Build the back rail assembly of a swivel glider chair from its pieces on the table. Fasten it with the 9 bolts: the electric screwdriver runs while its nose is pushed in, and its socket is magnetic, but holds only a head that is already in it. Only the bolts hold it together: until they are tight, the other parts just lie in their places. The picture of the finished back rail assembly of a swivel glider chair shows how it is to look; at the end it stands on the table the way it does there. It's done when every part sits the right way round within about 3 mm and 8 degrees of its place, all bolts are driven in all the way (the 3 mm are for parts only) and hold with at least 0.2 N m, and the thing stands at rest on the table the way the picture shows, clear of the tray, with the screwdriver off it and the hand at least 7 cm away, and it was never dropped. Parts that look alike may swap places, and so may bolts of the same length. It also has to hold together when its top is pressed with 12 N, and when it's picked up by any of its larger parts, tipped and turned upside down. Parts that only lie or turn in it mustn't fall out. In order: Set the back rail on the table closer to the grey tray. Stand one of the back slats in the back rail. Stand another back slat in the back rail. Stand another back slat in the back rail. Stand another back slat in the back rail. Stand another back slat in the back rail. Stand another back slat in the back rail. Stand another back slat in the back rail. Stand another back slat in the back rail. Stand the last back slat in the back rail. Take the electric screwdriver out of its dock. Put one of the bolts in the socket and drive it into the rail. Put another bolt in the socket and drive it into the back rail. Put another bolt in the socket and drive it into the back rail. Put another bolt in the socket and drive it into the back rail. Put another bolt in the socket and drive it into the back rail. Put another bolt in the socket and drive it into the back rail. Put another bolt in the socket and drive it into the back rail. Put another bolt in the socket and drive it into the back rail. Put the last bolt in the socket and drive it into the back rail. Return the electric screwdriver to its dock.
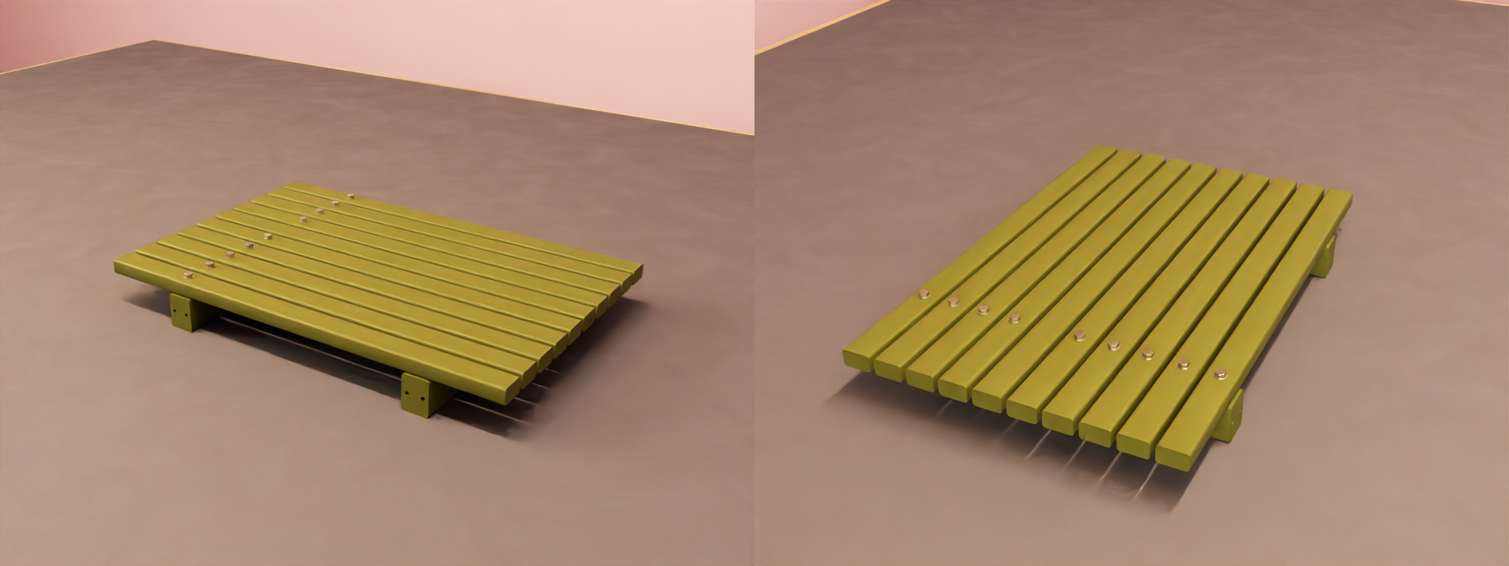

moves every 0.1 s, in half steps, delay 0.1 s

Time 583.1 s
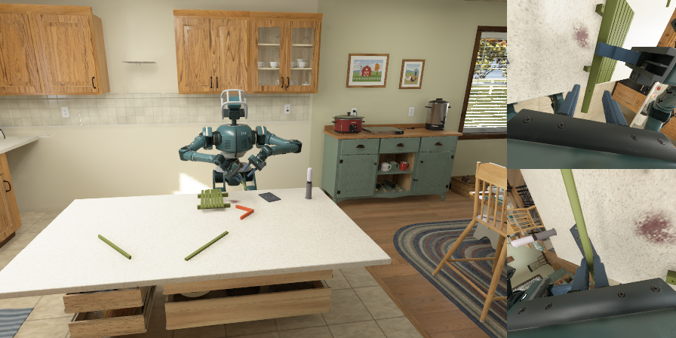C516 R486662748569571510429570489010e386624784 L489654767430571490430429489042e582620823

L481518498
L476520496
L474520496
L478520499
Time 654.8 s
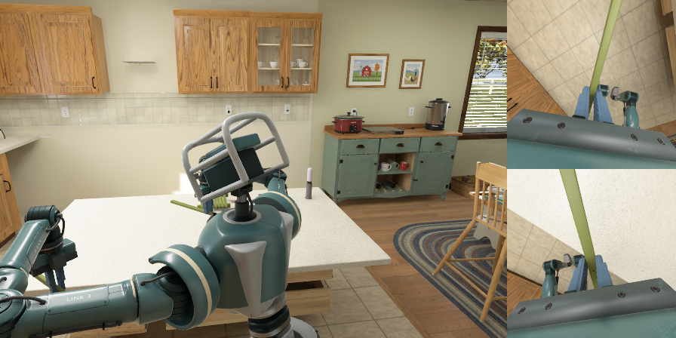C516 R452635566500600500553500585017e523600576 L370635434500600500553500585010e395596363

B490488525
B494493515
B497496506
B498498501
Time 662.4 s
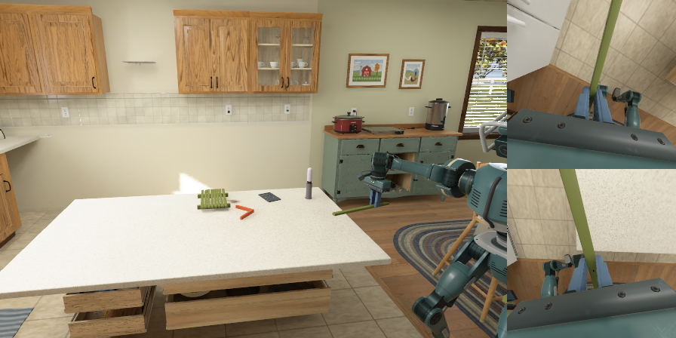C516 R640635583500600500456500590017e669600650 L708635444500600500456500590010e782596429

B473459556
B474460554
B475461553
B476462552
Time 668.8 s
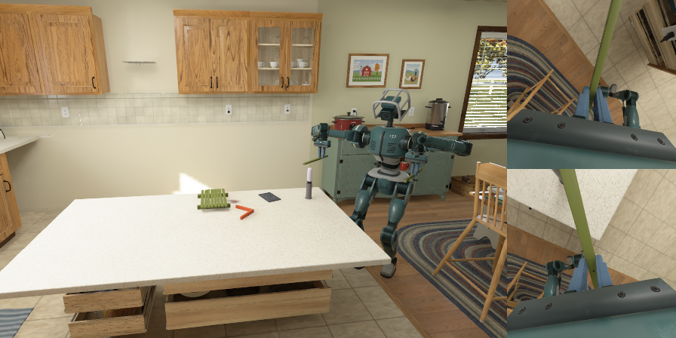C516 R626635805500600500427500568017e630600877 L740635700501600500427500568010e813596709

B489492498
B493495499
B497497500
B499497497
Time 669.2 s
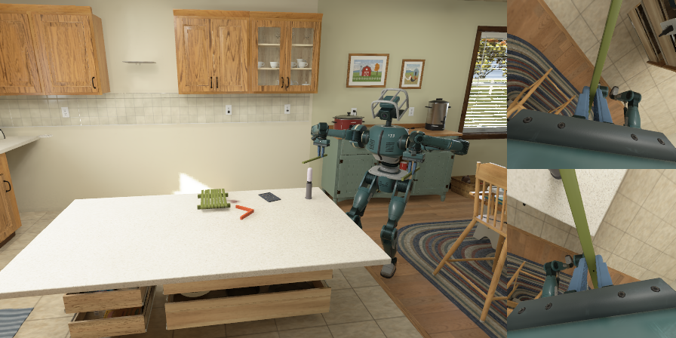C516 R626635809500600500427500568017e631600882 L740635704500600500427500568010e813596713

B500494490
B500489481
B499483472
B498478463
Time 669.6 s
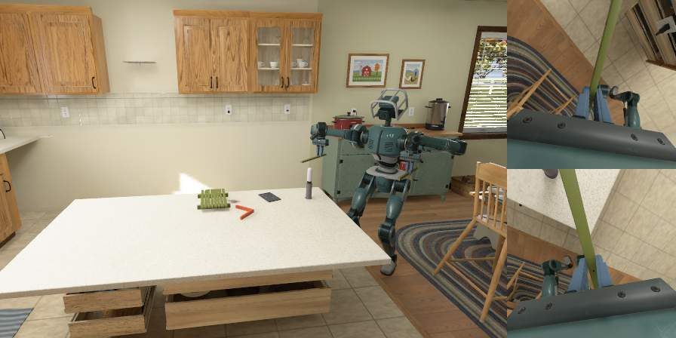C516 R622635819500600500430499572017e630600891 L731635708500600500430500572010e803596714

B498473455
B498469449
B498466444
B497465441
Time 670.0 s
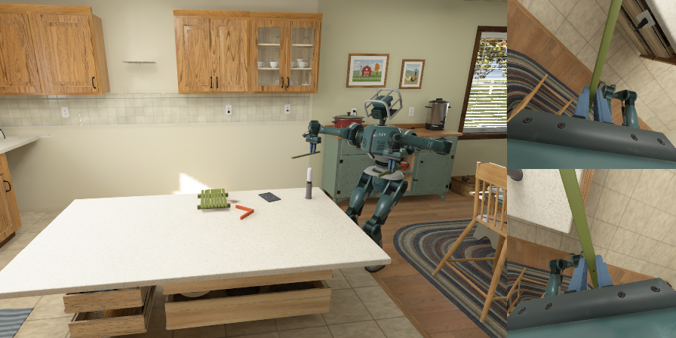C516 R614635844500600500440499580017e632600919 L708635720501600500440500580010e777596718

B497464438
B497463438
B497463438
B497465441
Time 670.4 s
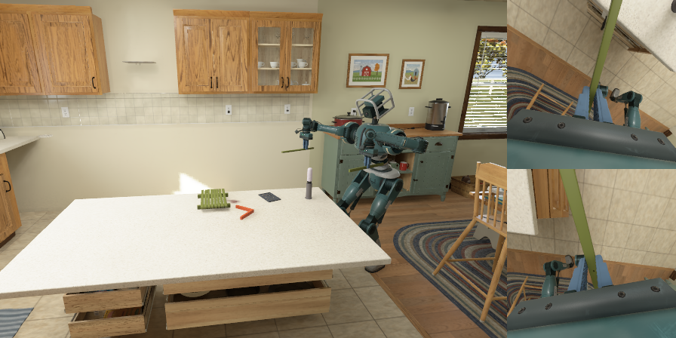C516 R608635881500600500455500589017e639600952 L678635743501600500455500589010e745596728

B498468445
B498471451
B498475458
B499479465
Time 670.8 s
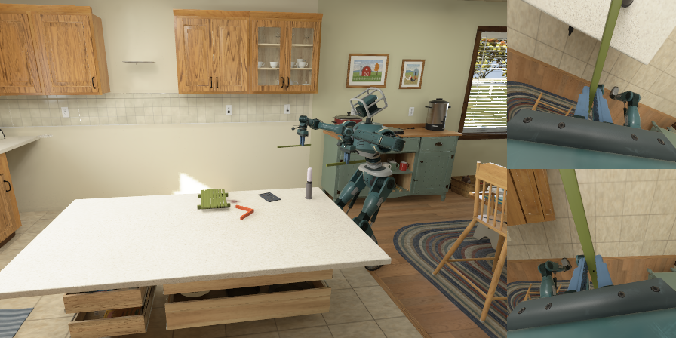C516 R608635918500600500471500596017e649600978 L653635769501600500471501596010e721596740

B499484474
B500490483
hold
hold
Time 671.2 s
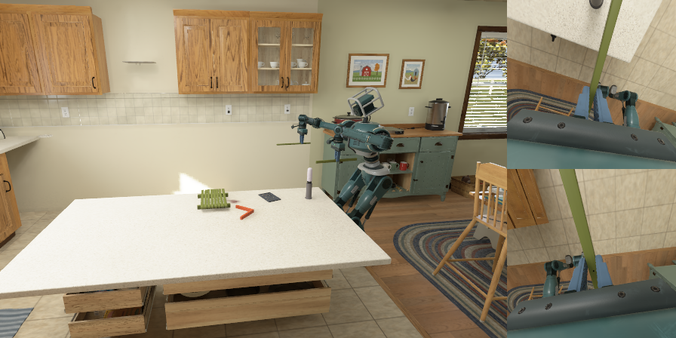C516 R610635929500600500477500597017e654600987 L647635778501600500477501597010e712596746

hold
hold
hold
hold
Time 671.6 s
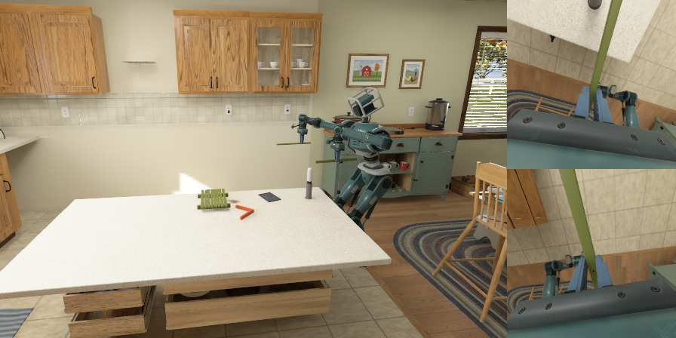C516 R610635929500600500477500597017e654600986 L647635778501600500476500597010e712596746

hold
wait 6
B502498501
B505496503
B508493506
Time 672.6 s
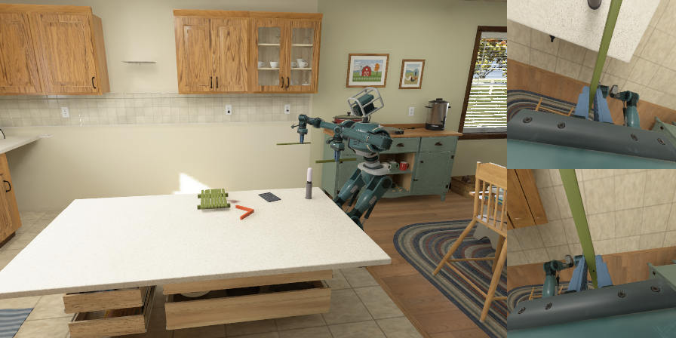C516 R609635929500600500476499597017e652600987 L646635778500600500476500597010e712596746

B510491508
B513488510
B516486512
B519483515
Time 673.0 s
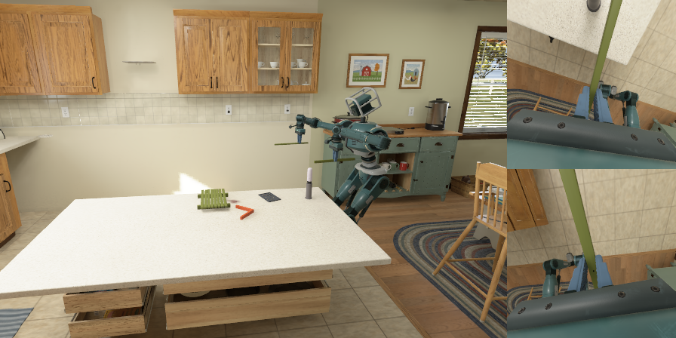C516 R603635929500600500474499597017e643600988 L643635779500600500474500597010e709596749

B521481516
B524478518
B527476520
B529474522
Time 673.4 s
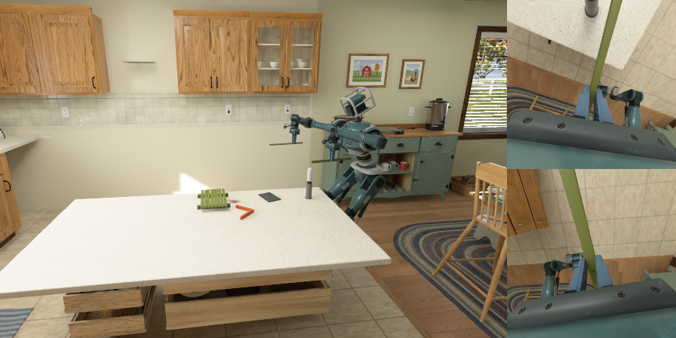C516 R589635928500600500469500595017e625600989 L637635780500600500469500595010e704596754

B531473523
B533471525
B535469527
B537468528
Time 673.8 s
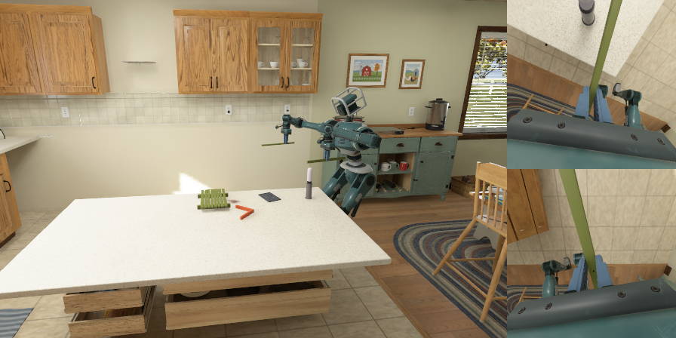C516 R570635926500600500462499593017e601600990 L628635782500600500462500593010e697596761

B539467529
B541465530
B542463531
B542463532
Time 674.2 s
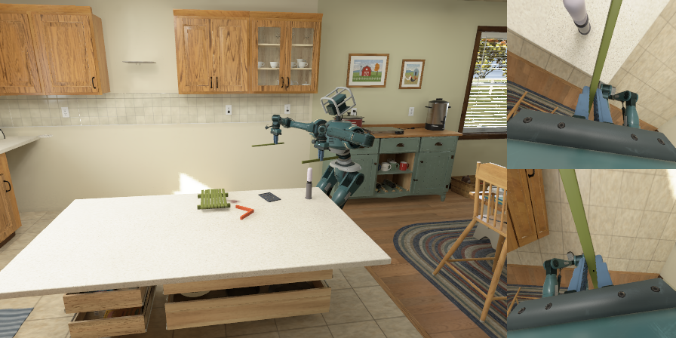C516 R546635921500600500454499589017e571600987 L617635783500600500454500589010e687596768

B544462533
B545461533
B545461533
B545461534
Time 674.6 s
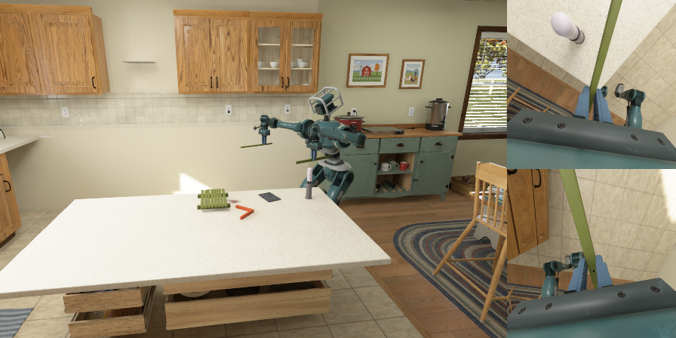C516 R520635914500600500446500584017e539600982 L605635783500600500446500584010e676596776

B546461534
B546460534
B546460534
B546460535
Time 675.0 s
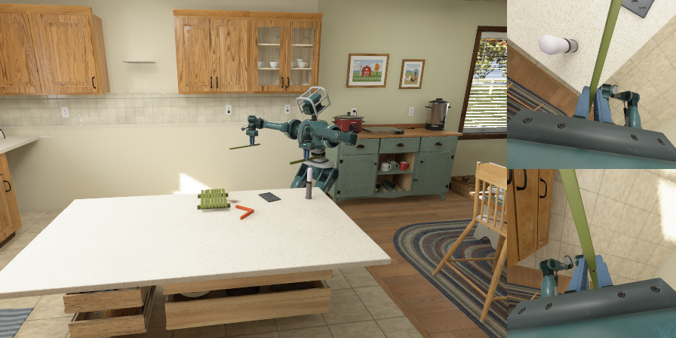C516 R495635904500600500438500578017e506600974 L592635782500600500438500578010e663596782

B545461534
B544462533
B543463532
B542464531
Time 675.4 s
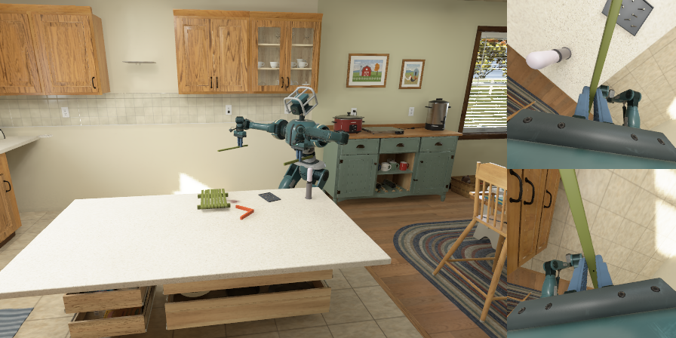C516 R471635891500600500430500572017e476600962 L580635780500600500430500572010e651596786

B540465530
B539466529
B538467528
B536469527
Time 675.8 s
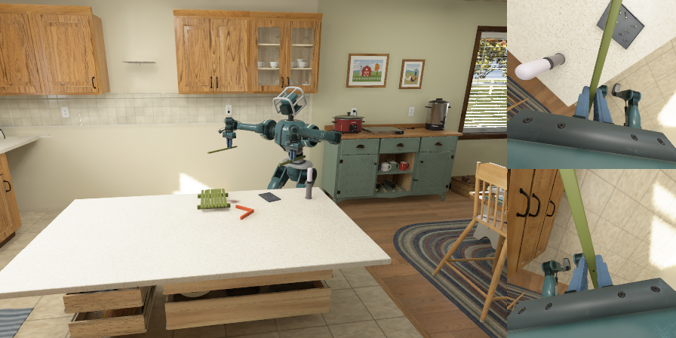C516 R451635878500600500424500565017e449600949 L569635777500600500424500565010e639596790

B534470526
B531472524
B529474522
B527476520
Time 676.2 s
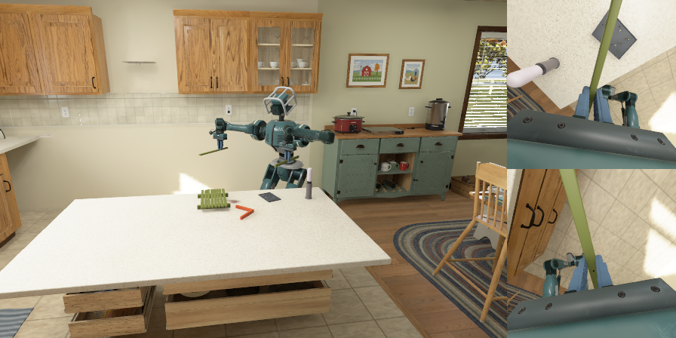C516 R433635864500600500419500559017e429600937 L559635773501600500419500559010e630596791

B525478518
B522481517
B519483515
B516485513
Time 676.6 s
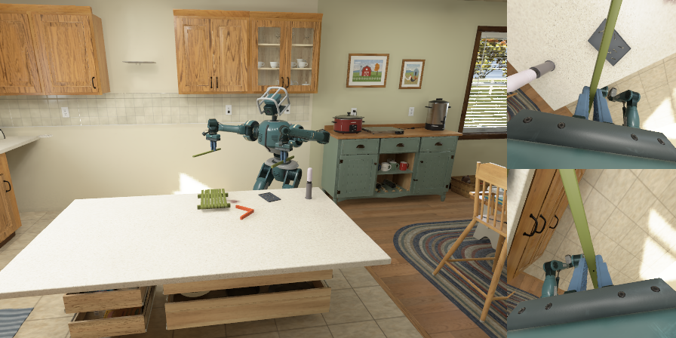C516 R424635856500600500416500555017e415600927 L554635771501600500416500555010e623596792

B514487510
B511490508
B508493506
B505495504
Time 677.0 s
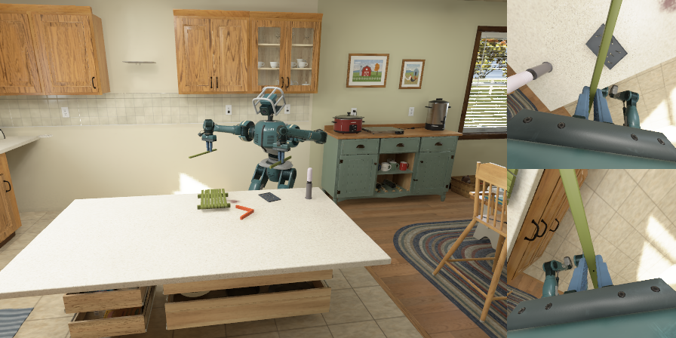C516 R417635850500600500415500552017e408600922 L550635769501600500415500552010e619596793

hold
B502498503
B504495509
B507490516
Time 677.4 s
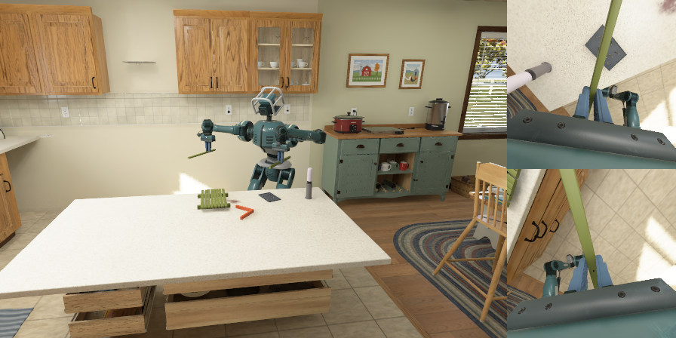C516 R417635849500600500414500552017e406600920 L550635769500600500414500552010e619596793

B509485523
B512480530
B515477537
B517474542
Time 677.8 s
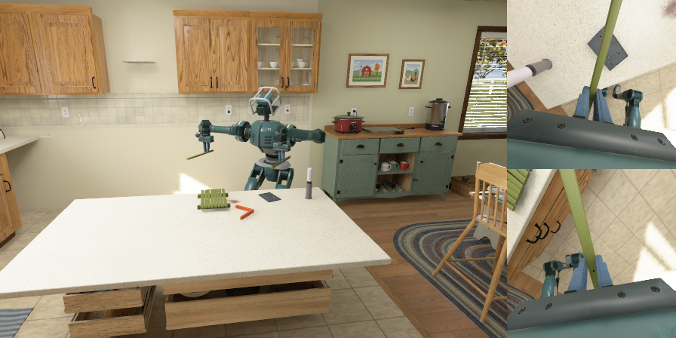C516 R413635840500600500411499545017e395600908 L552635770500600500411500545010e618596800

B520470547
B522467551
B523466554
B524465557
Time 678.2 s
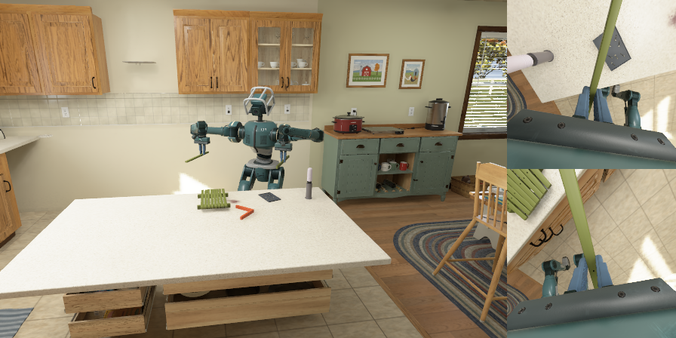C516 R407635818500600500405500530017e380600886 L555635772500600500405500530010e616596812

B524464559
B525463560
B525463560
B525463558
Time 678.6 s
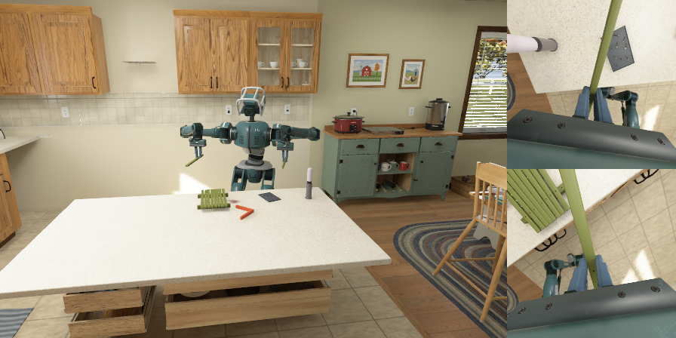C516 R404635798500600500401500515017e366600857 L558635775500600500401500515010e612596825

B524465556
B522467553
B520469550
B518472545
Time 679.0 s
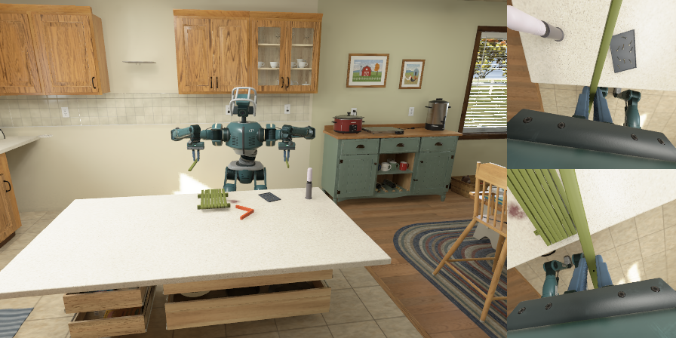C516 R406635774500600500400500497017e358600828 L561635779500600500400500497010e606596837

B517475540
B514479533
B511482527
B508486521
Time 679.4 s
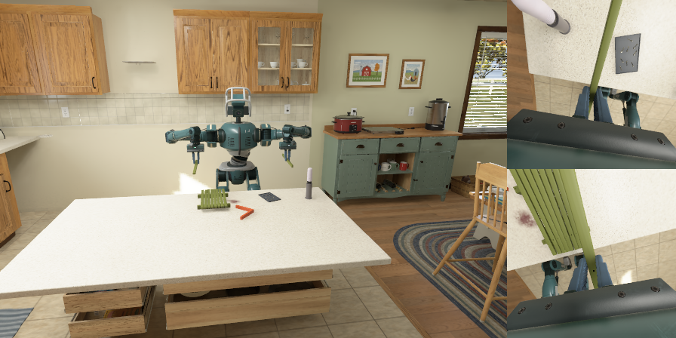C516 R408635761500600500401500487017e355600809 L562635781500600501401500487010e601596843

B505491514
hold
hold
hold
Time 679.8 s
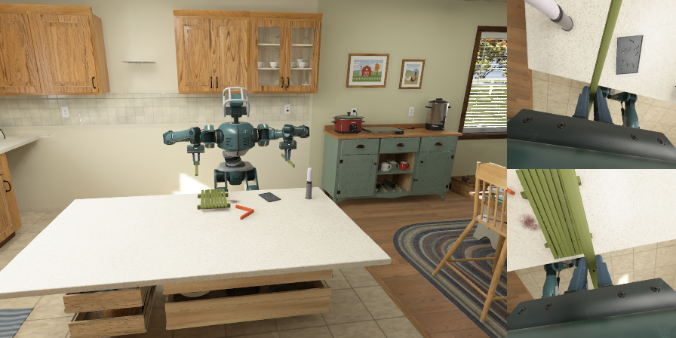C516 R409635757500600500401500484017e355600805 L563635782500600501401500484010e600596845

hold
hold
hold
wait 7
R500506500
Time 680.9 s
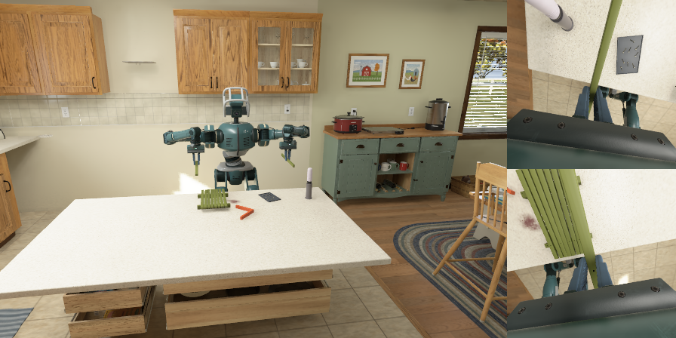C516 R409635757500600500401500484017e355600805 L563635782500600500401500484010e600596845

R499520498
R496542495
R494570492500498500500
R493590490
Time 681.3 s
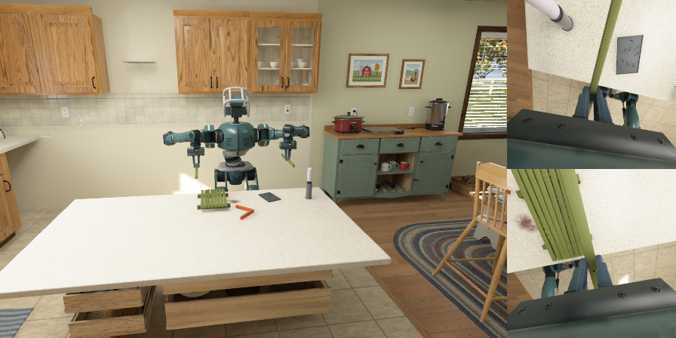C516 R409644756499600500401499484017e354603806 L563635782500600500401500484010e600596845

R496600486499496498500
R496602486
R497604488
R498596492498498501500
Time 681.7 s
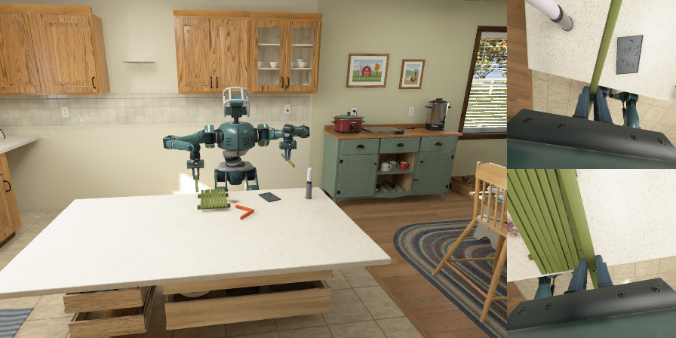C516 R408668753500600500402500482017e354610806 L563635782500600500401500484010e600596845

R498582496
R500564500e504512498
R501544502
R500524500
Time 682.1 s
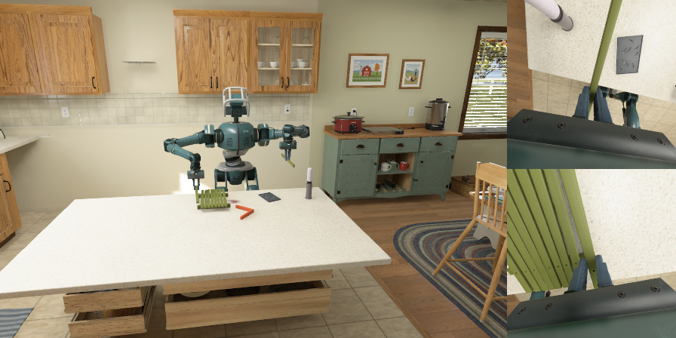C516 R407680753500600500402499481017e355614805 L562635782500600500401500484010e600595845

R500510500
hold
hold
hold
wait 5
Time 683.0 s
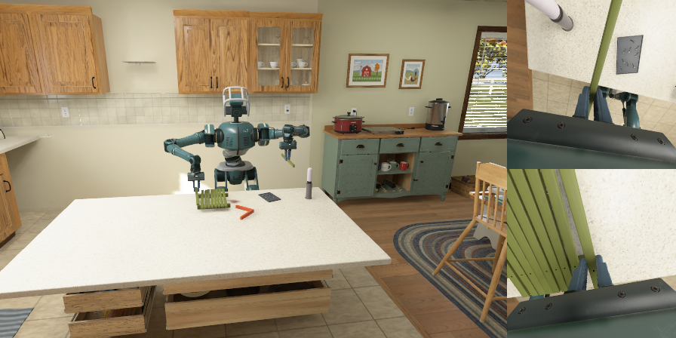C516 R407681753500600499402500481017e355614806 L563635782500600500401500484010e600595845

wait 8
R502508499502500499500
R506520499
R508524498502500499500
R506518499502498499500
R504512498
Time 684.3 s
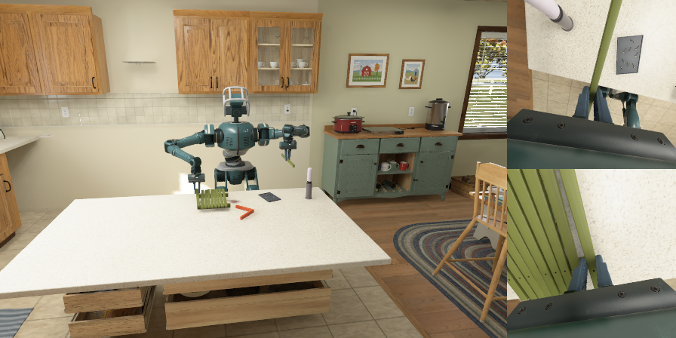C516 R409685753500600501402500481017e356616804 L563635782500600501401500484010e600595845

R502510499
R500508500
R500508500
R500506500500498500500
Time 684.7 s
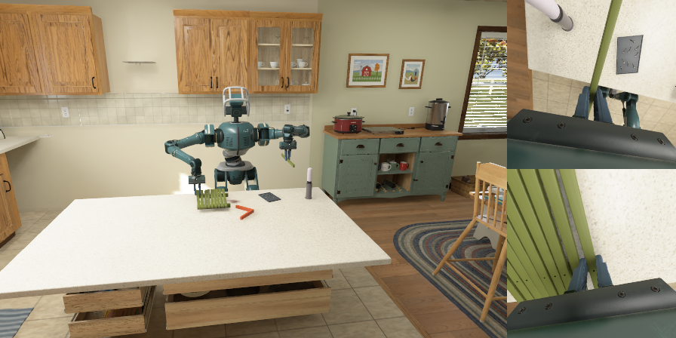C516 R409687752500600500402501480017e356616804 L563635782500600500401500484010e600595845

hold
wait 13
R500506500500500500515
R500506500500500500506
hold
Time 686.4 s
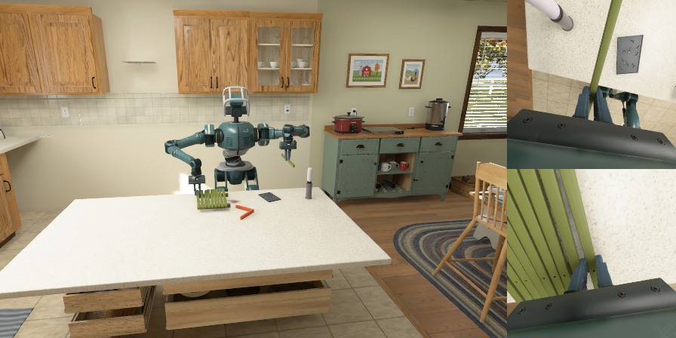C516 R409687752500600501402500480023e356617804 L563635782500600500401500484010e600595845

hold
hold
R497498499500504491500
R497496499504510480500
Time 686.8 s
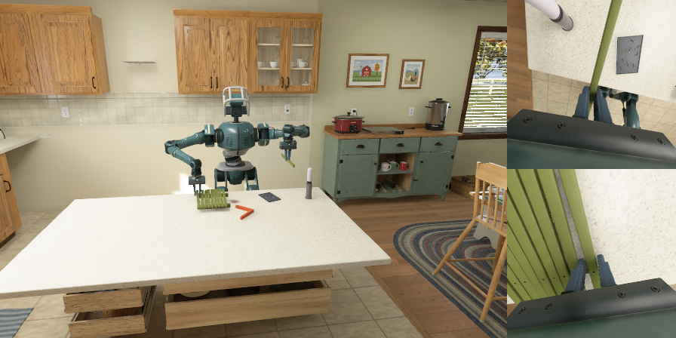C516 R409688752503600501402503481023e356617805 L563635782500600501401500484010e600595845

R496496500506510471500
R500496500506504464500
R499496498504502465500
R499494498504500470500
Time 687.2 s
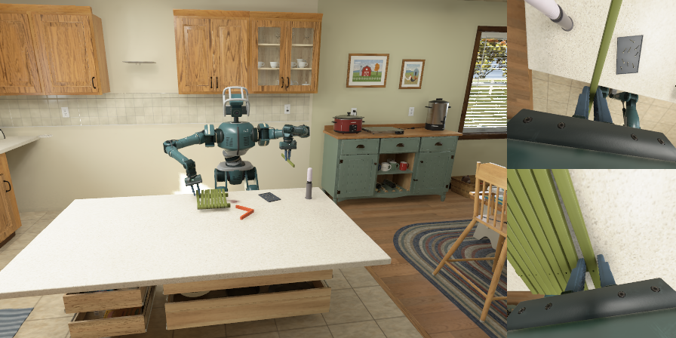C516 R408687752526597504404526486023e352617810 L562635782500600500401500484010e600595845

R502496499502500479500
R507500501
R512500501
R512500503
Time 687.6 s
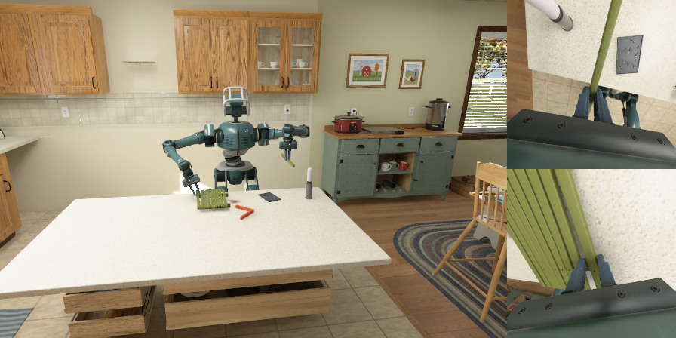C516 R410686752534594505407535486023e351617811 L563635782500600501401500484010e600595845

R512500503
R510502502
R507502501
R504502500
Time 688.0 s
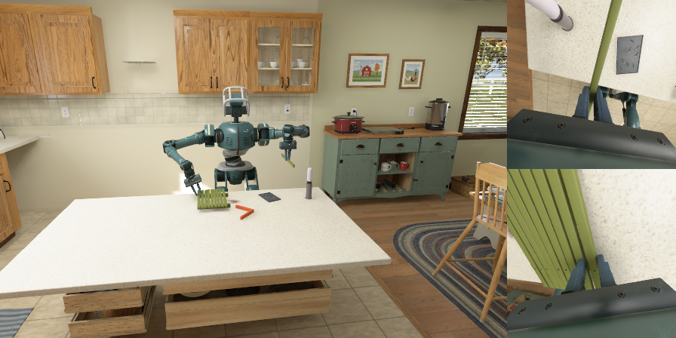C516 R412686753534594505407535487023e352618811 L563635782500600500401500484010e600595845

hold
R502500499
hold
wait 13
R496488500 L489502494499500503500
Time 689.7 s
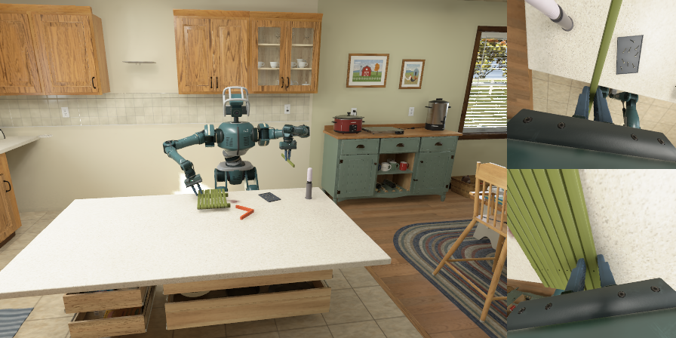C516 R412687753534594505407535486023e352618810 L563635782500600500401500484010e600595845

R493472499 L474508487499500507500
R499444498 L452512478498500514500
R513422499501500497500 L435516468498500519500
R535414499502500495500 L419520458496500524500
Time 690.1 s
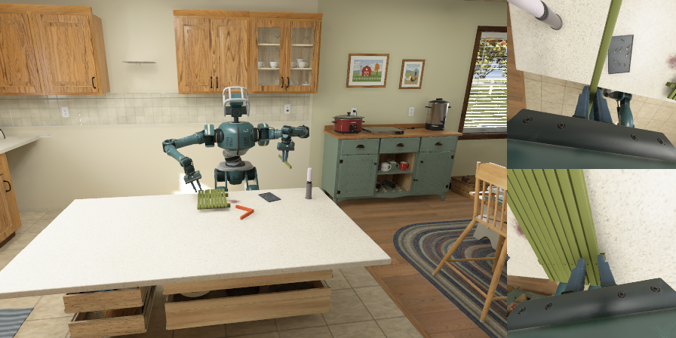C516 R413676752535594505407535487023e351615811 L553637777491600499402491484010e598596840

R557418500502500490533 L410522451495500527500
R575424501502498486500e518484472 L406522448495500527500
R583426499503498483500 L405518447495500527500e470510448
R583428499503500483500 L404516445495500527500
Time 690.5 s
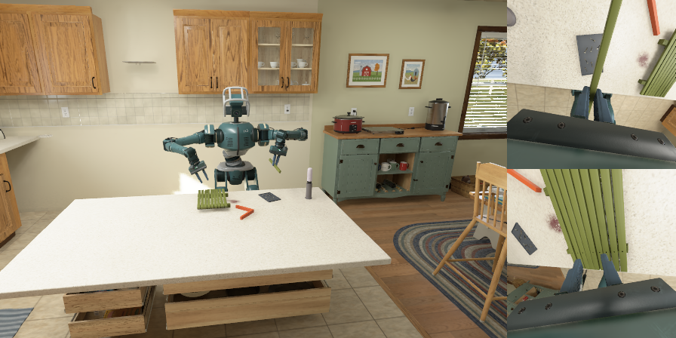C516 R429657752544589507412545487048e354611806 L531642765471595496406470485010e592599829

R583430499503500483500 L404516445495500527500
R582434497503500483500 L407518446495500527500
R585430494501500484500 L408516448495500527500
R584430497501500484500 L408518452495500528500
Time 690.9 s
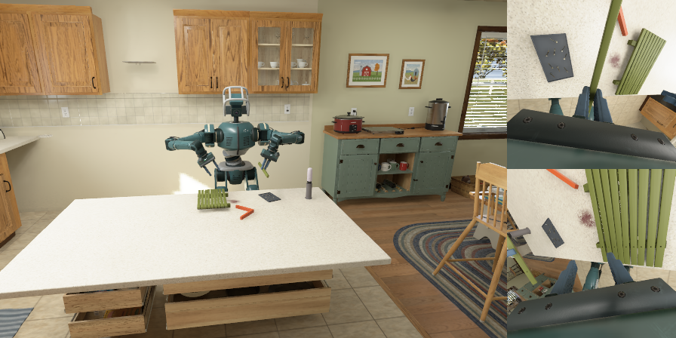C516 R445644752553584508417554488056e361609798 L514645755455589494412455486010e584604818

R583432499502500481500 L409524456495500528500e460530461
R585458503502500481500 L418536460493500527500
R586492505502498479500e534512473 L429548469495500527500
R571522507502498481500 L443552482496500524500
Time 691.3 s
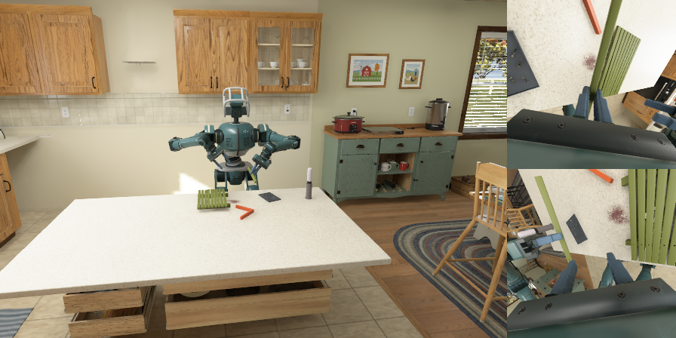C516 R463635752564576510425565488056e369610791 L496653747438578491423438488010e576613812

R547540507502500486500 L457550493495498518500e486542498
R527538507e506524499 L471534498495498513500
R515530504500500496500 L482524499497500508500
R509520500 L495516498
